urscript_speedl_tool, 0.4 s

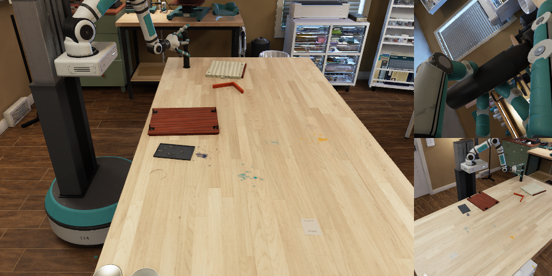R -141 565 2134, 65 1 76, -76 0 65, 31, tips 0 -24 145, 95 -31 143, 14 18 145, -14 19 145, -90 -29 145. Base. Camera 1505, 0 52 86, 100 0 0

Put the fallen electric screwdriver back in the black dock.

speedl(in_tool([0.024, 0.000, 0.001, 0.00, 0.00, 0.00]), a=5)
rq_move(229)
set_thumb([0.000, 0.000, 0.000])
set_index([0.000, 0.000, 0.000])
set_middle([0.000, 0.000, 0.000])
set_ring([0.000, 0.000, 0.000])
set_little([0.000, 0.000, 0.000])
set_base([0.000, 0.000, 0.000])
